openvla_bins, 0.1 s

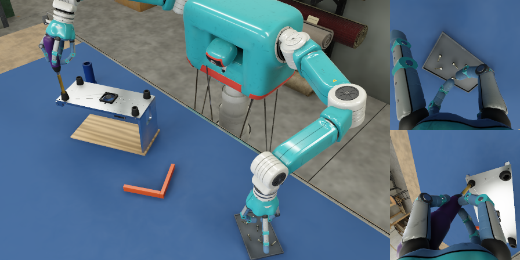R -438 -218 1147, -29 90 33, 95 22 23, 24, tips 0 -21 121, 17 0 118, 0 16 118, -21 0 120. L 178 256 1018, 0 75 67, 100 -4 6, 8, tips 0 11 111, 95 0 109, 0 -11 111, -95 0 109. Base. Camera 910, 1 -75 -66

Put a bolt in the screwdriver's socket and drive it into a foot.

128 129 128 128 128 128 19 128 128 128 128 128 128 128 128 128 128 128 128 128 128 128 128 128 128 16 128 128 128 128 128 128 128 128 128 128 128 128 128 128 128
